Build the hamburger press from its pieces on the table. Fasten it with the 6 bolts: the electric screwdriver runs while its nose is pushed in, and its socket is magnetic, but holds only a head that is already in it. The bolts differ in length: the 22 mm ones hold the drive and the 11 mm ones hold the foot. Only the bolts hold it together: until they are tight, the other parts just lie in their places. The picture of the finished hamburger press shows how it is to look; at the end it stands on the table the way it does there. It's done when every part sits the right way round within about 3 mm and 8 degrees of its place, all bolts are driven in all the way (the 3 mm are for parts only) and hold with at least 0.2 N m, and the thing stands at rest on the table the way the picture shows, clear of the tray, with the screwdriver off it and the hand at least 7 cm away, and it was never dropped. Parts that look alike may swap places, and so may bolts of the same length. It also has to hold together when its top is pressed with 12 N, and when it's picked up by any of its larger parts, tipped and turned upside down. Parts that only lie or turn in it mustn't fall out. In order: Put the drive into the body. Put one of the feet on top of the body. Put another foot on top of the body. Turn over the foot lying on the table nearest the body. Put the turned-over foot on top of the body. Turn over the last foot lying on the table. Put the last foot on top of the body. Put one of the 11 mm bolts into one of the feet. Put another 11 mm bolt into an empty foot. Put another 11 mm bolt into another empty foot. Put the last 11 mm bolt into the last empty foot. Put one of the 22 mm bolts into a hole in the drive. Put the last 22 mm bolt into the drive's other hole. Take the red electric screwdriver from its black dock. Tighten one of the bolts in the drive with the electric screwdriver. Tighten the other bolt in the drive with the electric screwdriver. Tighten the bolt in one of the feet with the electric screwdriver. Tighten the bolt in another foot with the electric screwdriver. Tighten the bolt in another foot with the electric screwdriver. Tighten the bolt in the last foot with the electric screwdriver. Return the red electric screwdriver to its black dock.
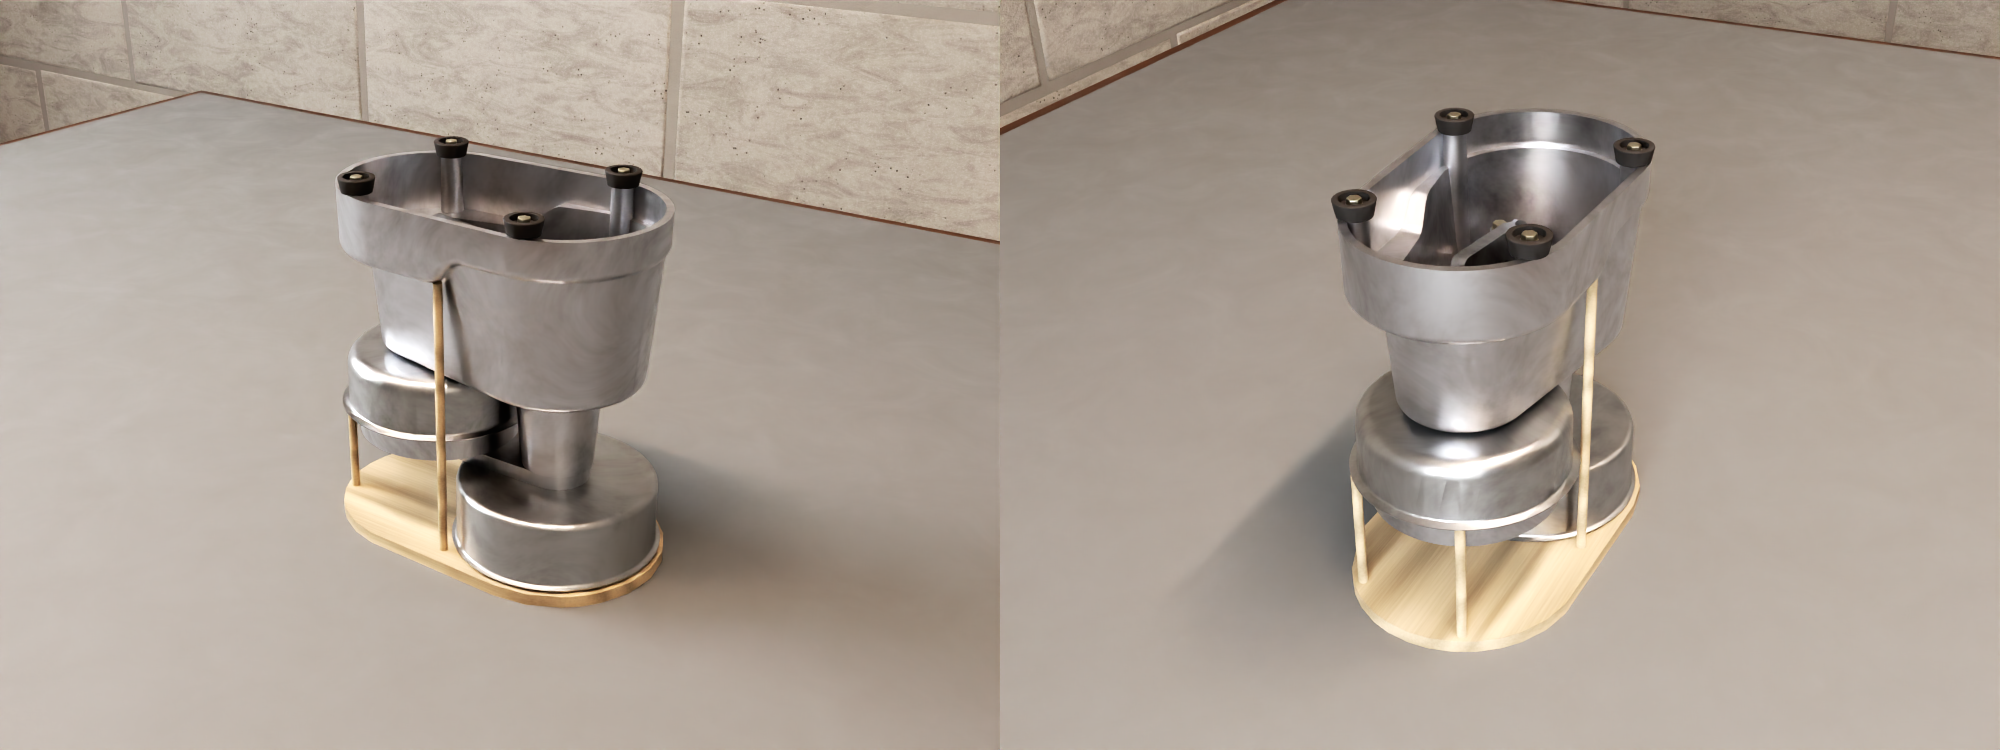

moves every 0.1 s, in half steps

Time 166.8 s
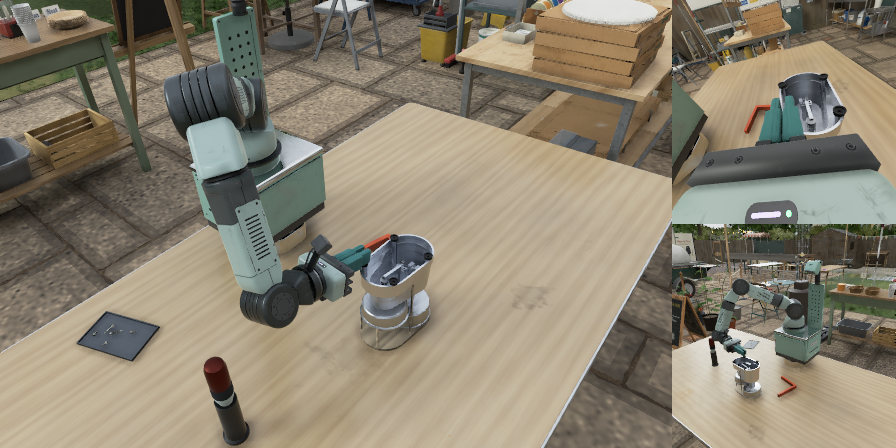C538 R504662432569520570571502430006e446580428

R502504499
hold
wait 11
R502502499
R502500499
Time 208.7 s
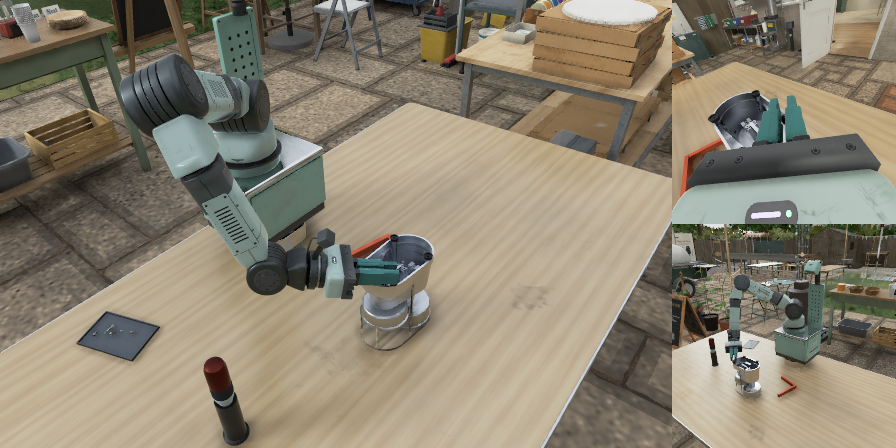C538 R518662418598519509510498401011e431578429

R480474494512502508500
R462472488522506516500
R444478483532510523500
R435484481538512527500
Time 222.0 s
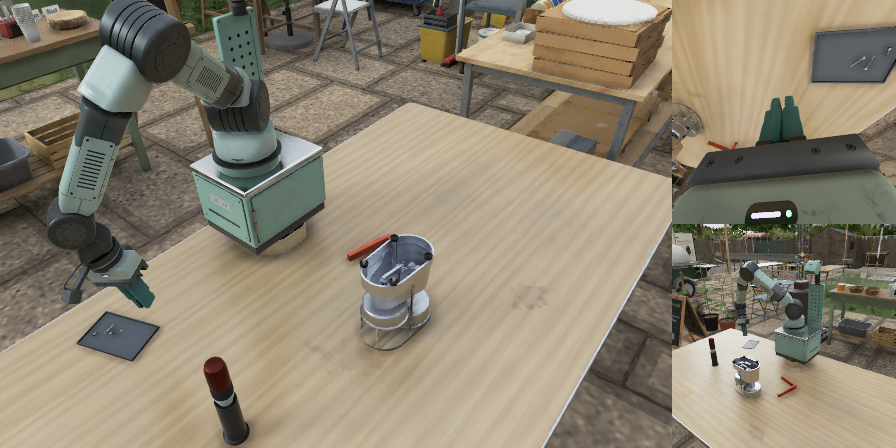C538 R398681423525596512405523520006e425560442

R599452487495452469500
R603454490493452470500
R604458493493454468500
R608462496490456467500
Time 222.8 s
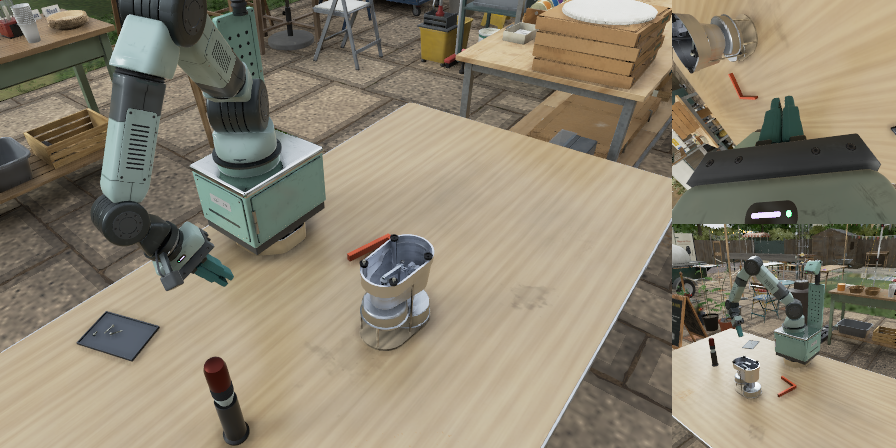C538 R442664421553581525432559457006e432551450

R608472516483464466500
R611476519482464464500
R610478526479466463500
R610480530479466461500
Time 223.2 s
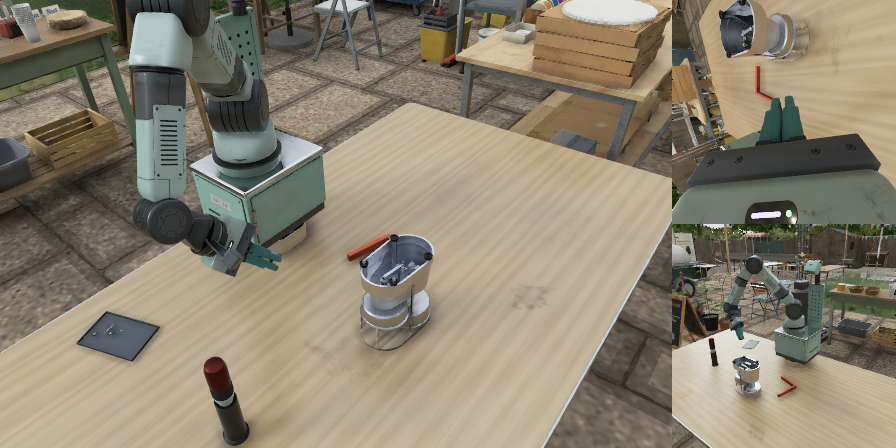C538 R462659424563571531458565436006e434550451

R606482532477470462500
R602484534474470461500
R599486535473472459500
R595490537473472459500
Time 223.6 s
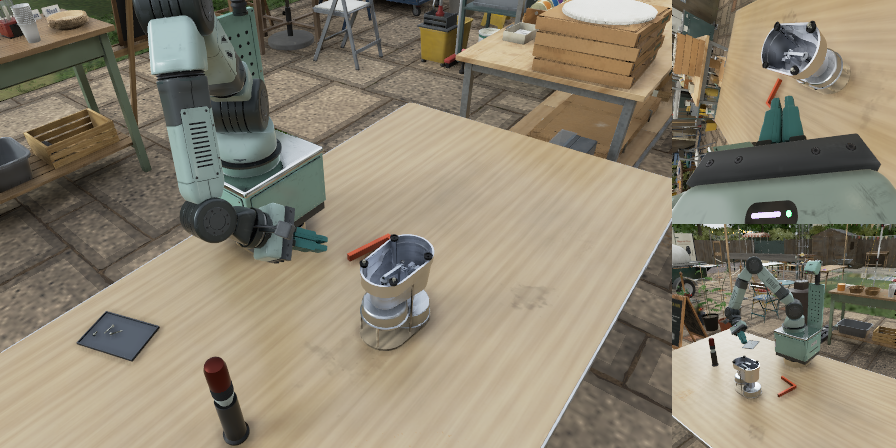C538 R485656431574558535492558419006e436551450

R590492541471474458500
R581494541471478458500
R572500538471480458500e490534467
R569502537468480457500
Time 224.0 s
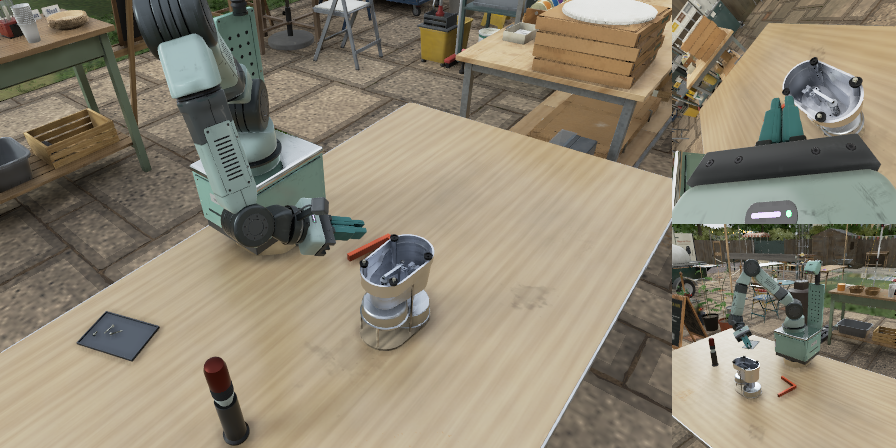C538 R505654441583540539526534410006e436556444

R561506534468482457500
R557510534468486457500
R549516533470490463500
R541522528476492469500
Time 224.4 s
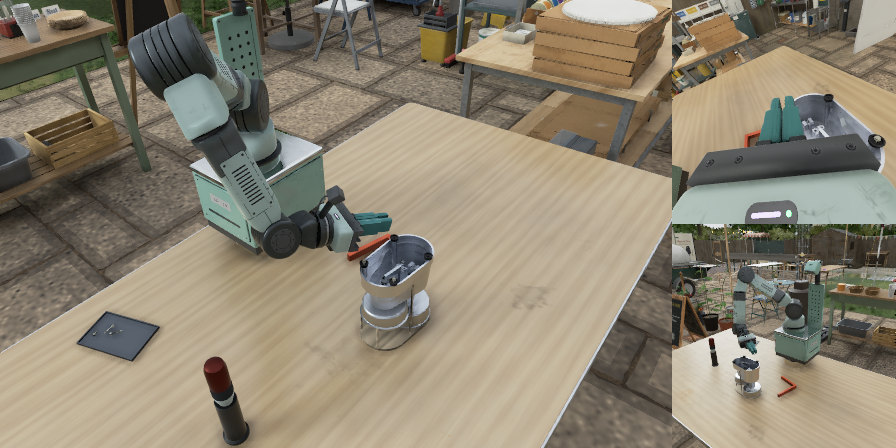C538 R517656448588524541542503409006e435567435

R525526517485494480500
R512526508492498491500
R503516501
R500506500
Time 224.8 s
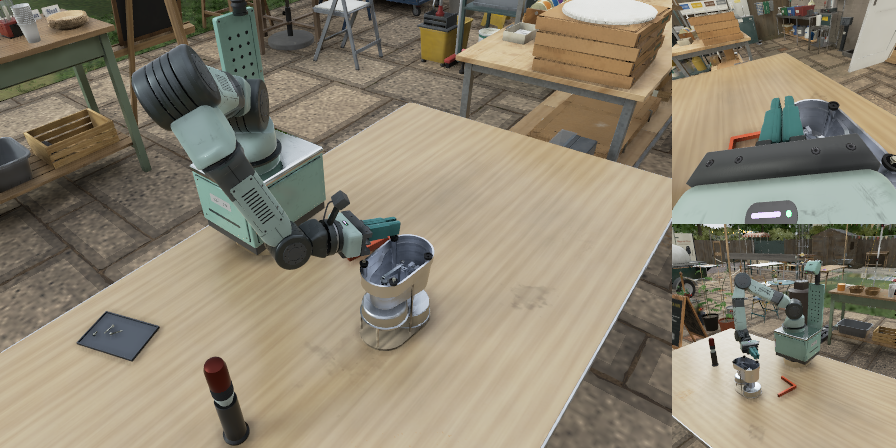C538 R521661450589519542544492411006e436575430

hold
hold
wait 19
R500502500
R500504500
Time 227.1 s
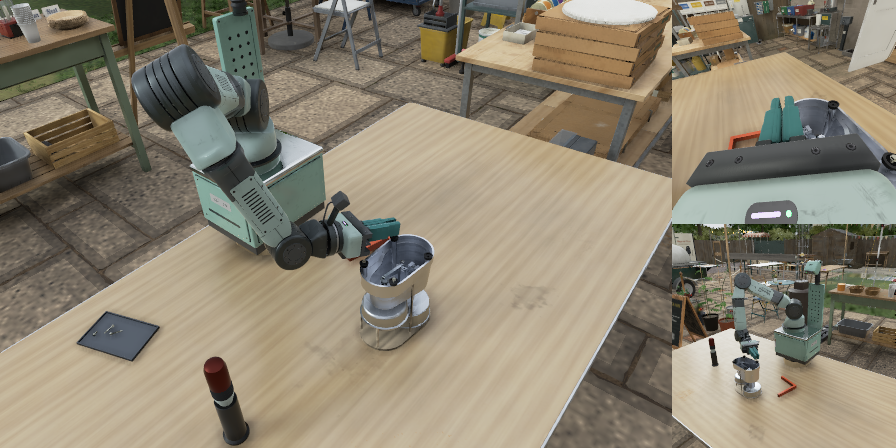C538 R521661450589519542544492411006e436575430

R500506500
hold
R500504500
hold
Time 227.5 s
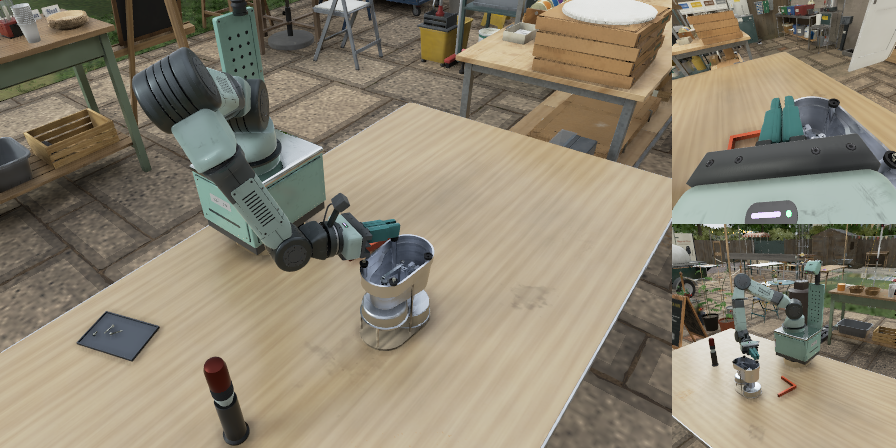C538 R521662450589519542544492411006e436576429

R500502500
R500502500
R500504500
hold
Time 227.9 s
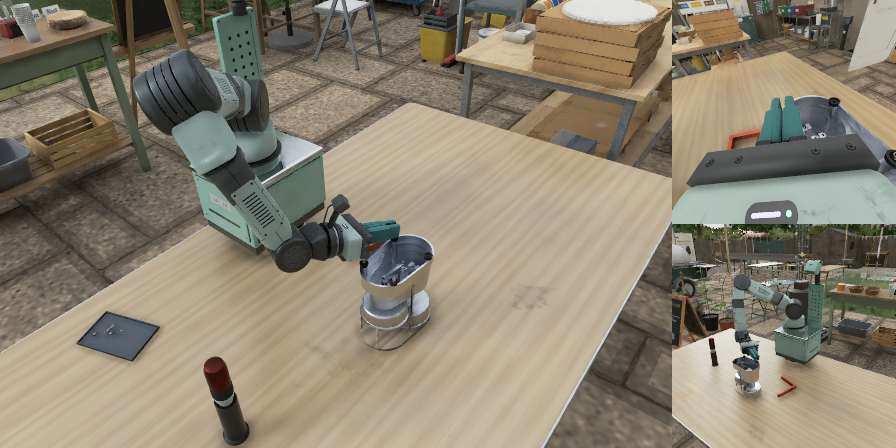C538 R521663450589519542544492411006e436577429

R501502502
R501504502
hold
hold
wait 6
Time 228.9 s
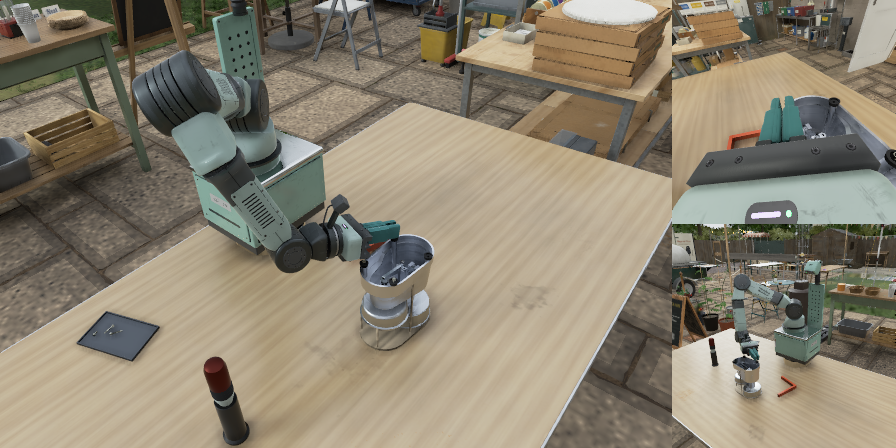C538 R521663450589519542544492410006e436577429

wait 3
R501502502
R501500502
hold
hold
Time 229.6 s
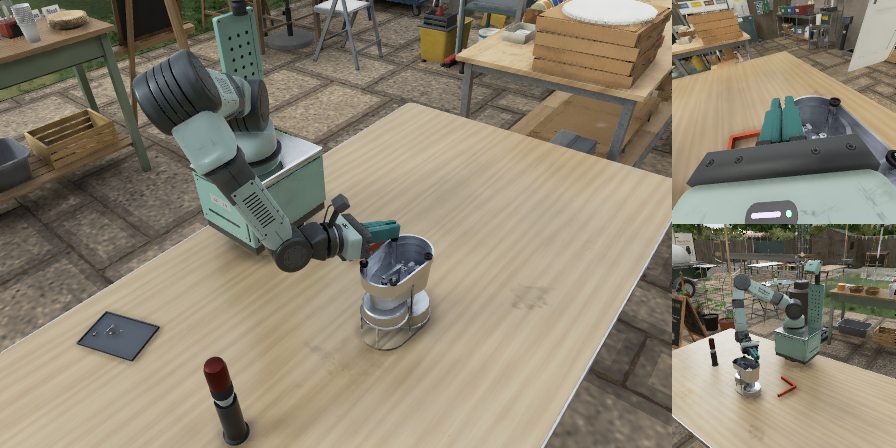C538 R521663451589519542544492411006e436577429

R500502500
R501502502
hold
R500502500
R499502498
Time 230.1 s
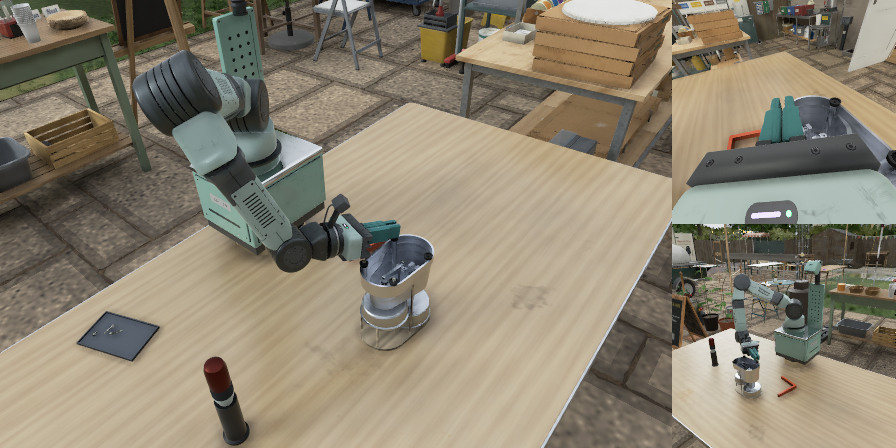C538 R521663451589519542544492411006e436577429

R502500499
hold
R499500503
hold
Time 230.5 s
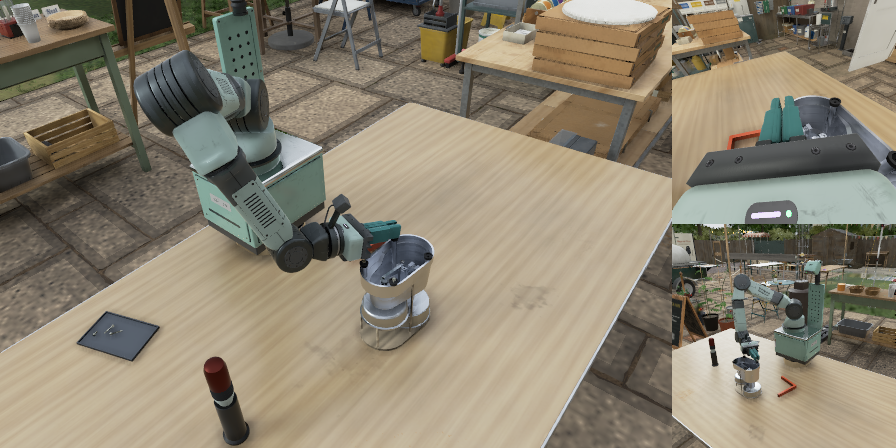C538 R521663451589519542544492411006e436577429

R498500496
hold
R500500500
R501502502
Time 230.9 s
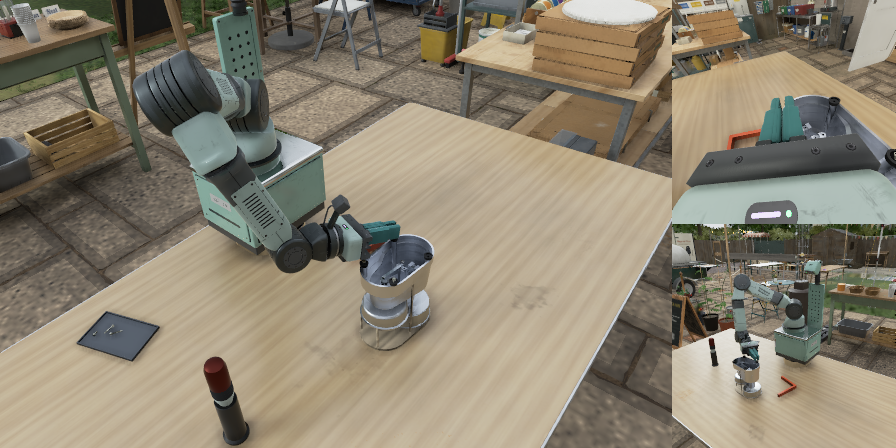C538 R521663450589519542544492411006e436577429

hold
hold
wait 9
R500502500
R500504500500500500515
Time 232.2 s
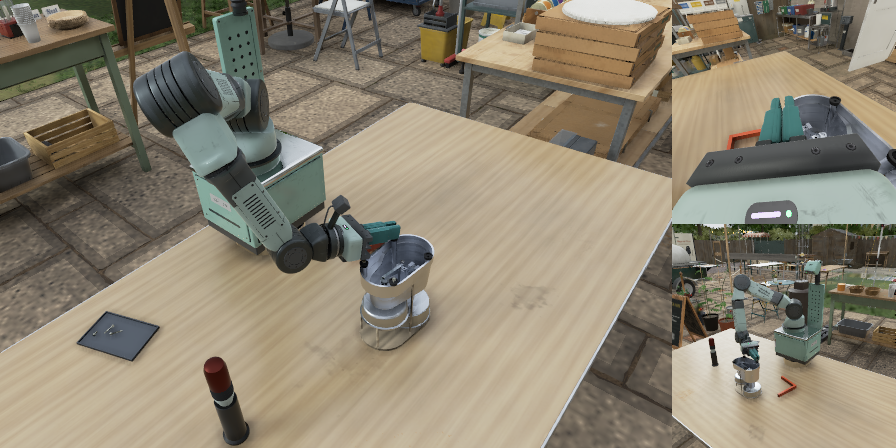C538 R521663451589519542544492411006e436577429

R500504500500500500505
hold
hold
hold
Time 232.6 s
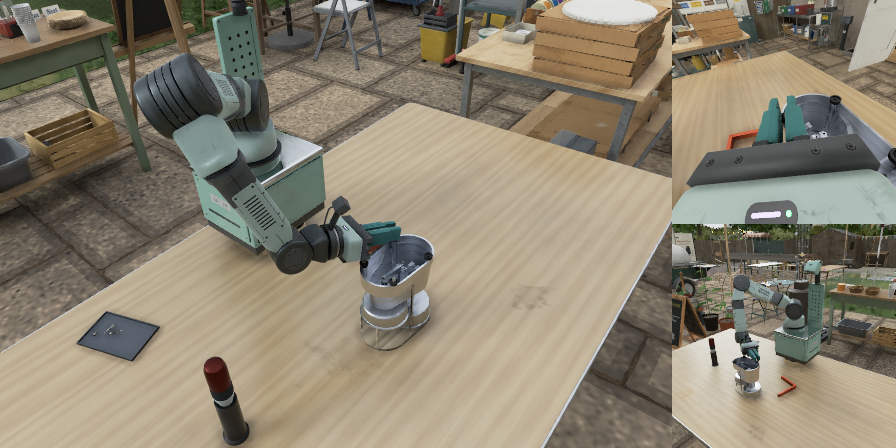C538 R521664451589519542544492411011e436578429

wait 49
R500492500
R497482499500500500525
R484472489495500502500
R467466475484500507500
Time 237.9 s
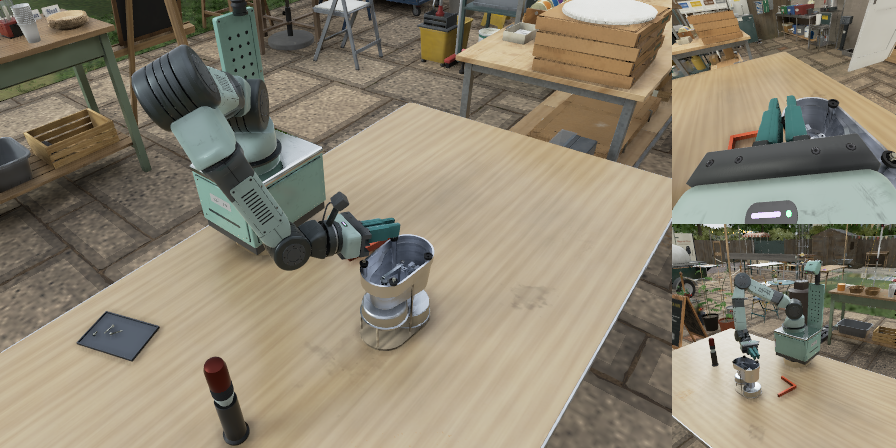C538 R520660450589520542544491411012e435574431

R444468461471500513500
R424478451464498518500
R412488445463498521500
R405494443463496521500
